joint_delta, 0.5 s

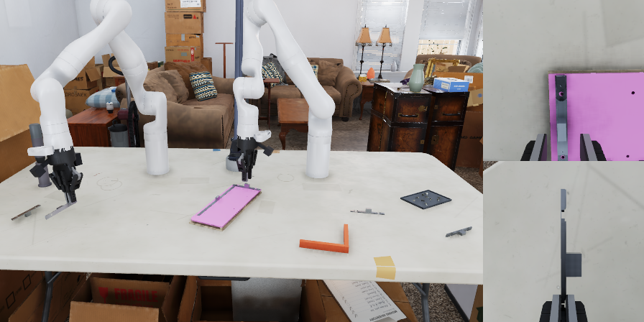R joints -8 38 22 98 -30 48 20, 538 -468 101, 10 12 -99, -43 -89 -16, 3. L joints 92 35 51 126 -46 39 -75, 254 49 72, 0 -1 -100, 92 -39 0, 27. Camera 1581 92 585, -94 -4 -33, -5 100 0

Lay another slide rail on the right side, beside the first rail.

R538495535507437573330497 L412409472463549522681499
